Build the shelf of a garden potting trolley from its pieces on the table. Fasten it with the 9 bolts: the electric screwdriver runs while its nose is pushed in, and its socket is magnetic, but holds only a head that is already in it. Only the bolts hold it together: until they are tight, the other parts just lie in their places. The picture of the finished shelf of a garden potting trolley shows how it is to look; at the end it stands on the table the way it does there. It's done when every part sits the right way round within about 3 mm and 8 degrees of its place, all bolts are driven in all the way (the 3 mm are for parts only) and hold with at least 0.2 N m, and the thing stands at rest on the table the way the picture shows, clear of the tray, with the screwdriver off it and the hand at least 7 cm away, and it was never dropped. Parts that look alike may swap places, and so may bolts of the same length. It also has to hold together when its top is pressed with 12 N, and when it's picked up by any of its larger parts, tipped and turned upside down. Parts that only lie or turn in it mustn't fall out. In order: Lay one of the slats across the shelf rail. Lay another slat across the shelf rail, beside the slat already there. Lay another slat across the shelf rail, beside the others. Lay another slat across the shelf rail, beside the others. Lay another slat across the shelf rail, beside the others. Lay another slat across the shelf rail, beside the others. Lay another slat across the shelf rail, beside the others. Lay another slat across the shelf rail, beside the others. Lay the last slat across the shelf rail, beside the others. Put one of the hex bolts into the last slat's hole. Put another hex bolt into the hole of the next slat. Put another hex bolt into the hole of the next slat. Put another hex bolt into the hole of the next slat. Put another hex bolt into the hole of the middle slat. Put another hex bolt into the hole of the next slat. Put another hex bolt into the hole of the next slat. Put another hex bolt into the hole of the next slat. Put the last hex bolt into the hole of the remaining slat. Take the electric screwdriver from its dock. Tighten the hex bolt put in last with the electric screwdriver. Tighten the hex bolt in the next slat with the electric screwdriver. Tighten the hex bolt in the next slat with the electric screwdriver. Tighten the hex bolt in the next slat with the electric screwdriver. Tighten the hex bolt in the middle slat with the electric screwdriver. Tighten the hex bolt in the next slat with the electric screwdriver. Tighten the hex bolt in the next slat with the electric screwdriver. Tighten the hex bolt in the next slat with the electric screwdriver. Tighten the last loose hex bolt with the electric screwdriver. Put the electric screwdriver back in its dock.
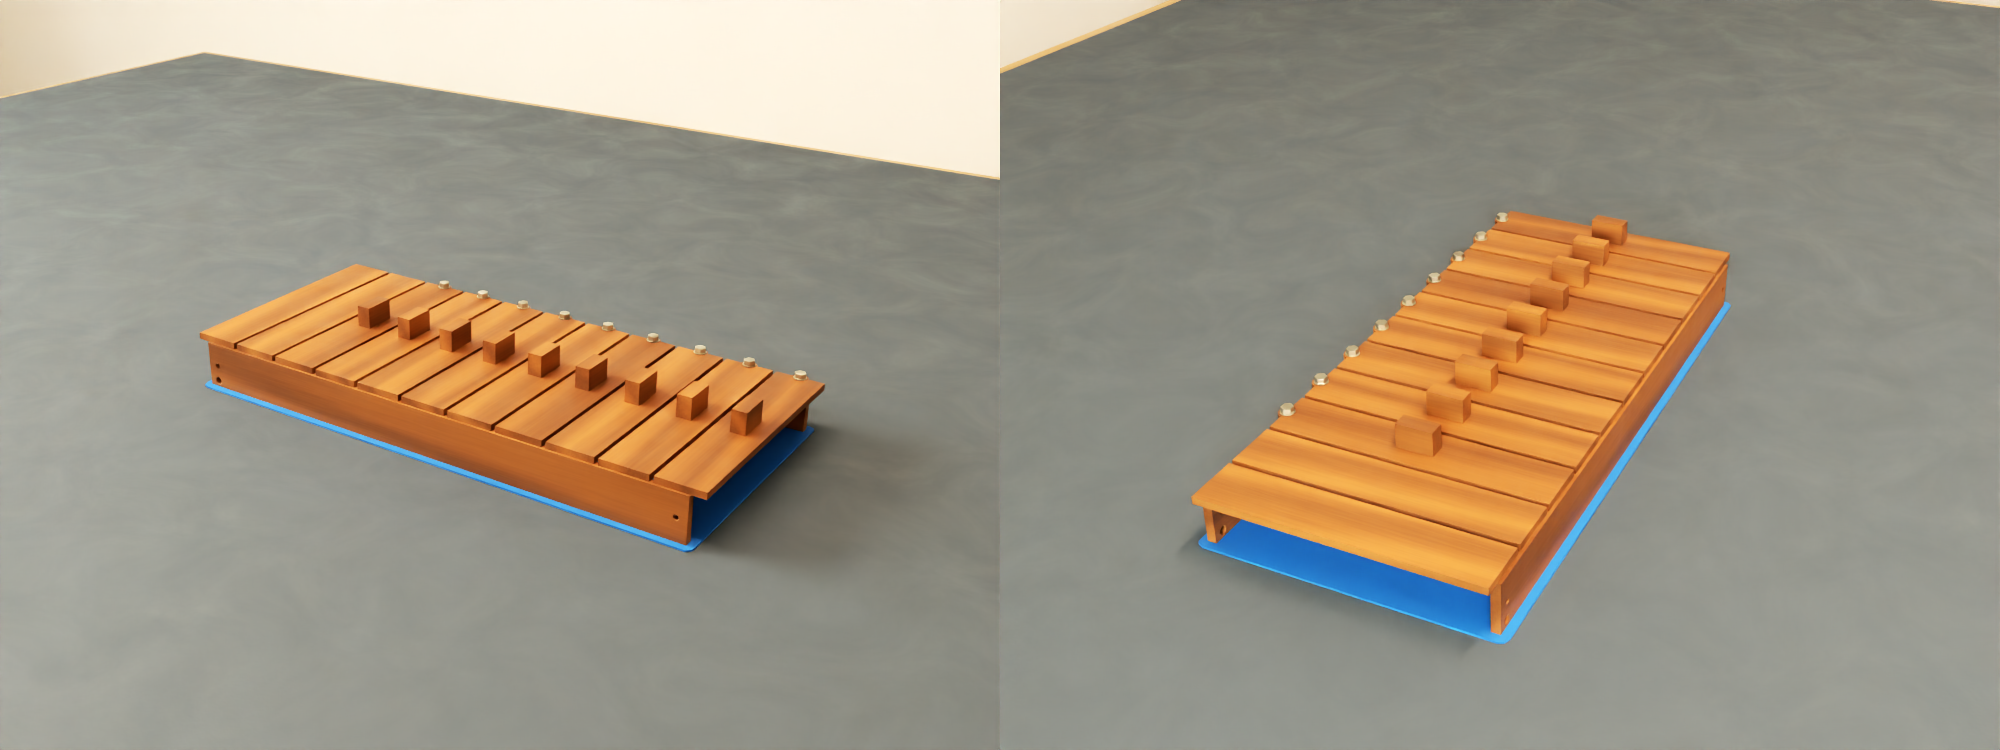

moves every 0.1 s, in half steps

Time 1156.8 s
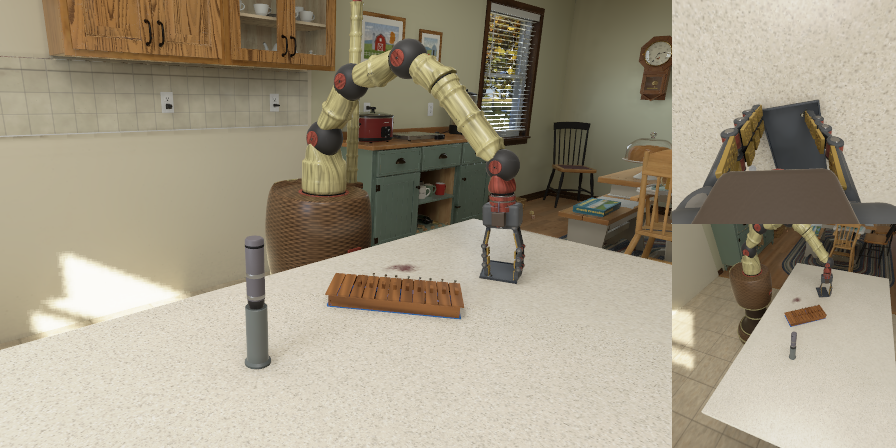C516 R617614545509599494416511554065e553477606

R496486500
R496484500
R496488502
R498492501
hold
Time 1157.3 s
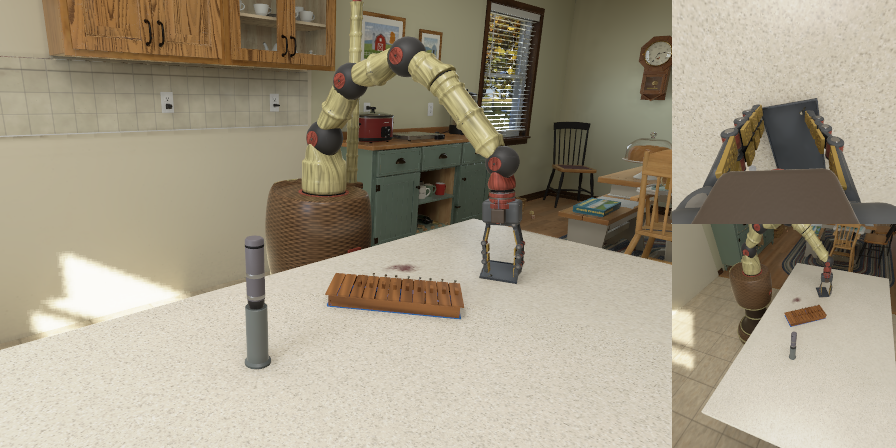C516 R617612545509599494416511554065e553476606

hold
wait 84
R498498501499500498460
R496498502500484500460
R495496503497458504460
R494496501497442506500
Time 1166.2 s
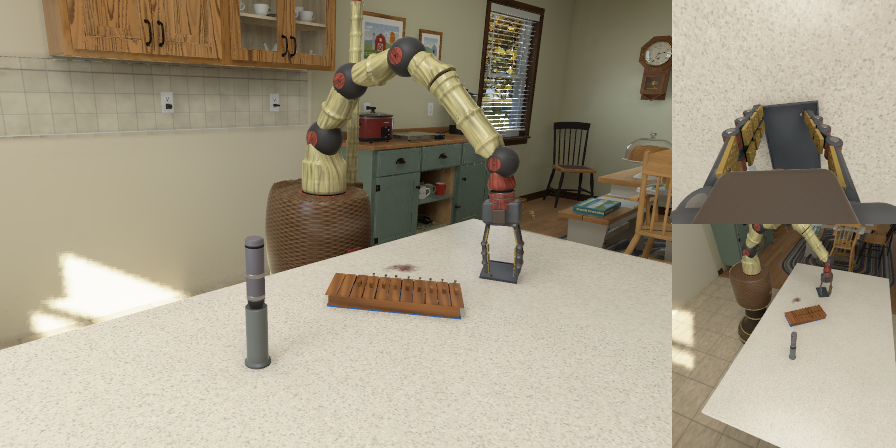C516 R616612545509599494410511543059e553476606

R495496503497438506460
R493498504497438506460
R493496504496438505500
R493496504497438504500
R495496503497436504500
